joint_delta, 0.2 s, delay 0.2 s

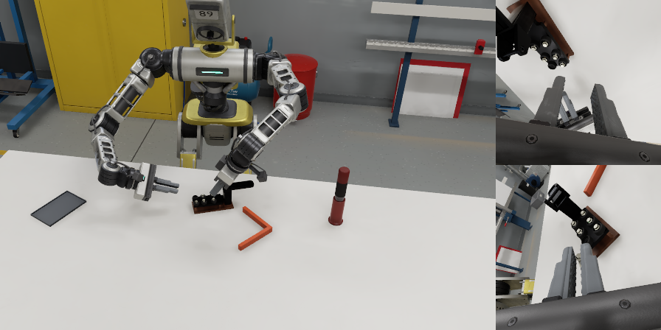R joints 46 35 -45 72 -60 79 -50, 485 -96 80, -15 92 -36, 86 -6 -51, 8. L joints 96 14 -104 46 -47 82 95, 560 50 148, -19 -46 -87, 93 -37 0, 32. Torso joints 325. Base. Camera 1684 150 1055, -81 -1 -59, -3 100 2

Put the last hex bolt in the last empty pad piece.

R468456530495504493312493 B500500500
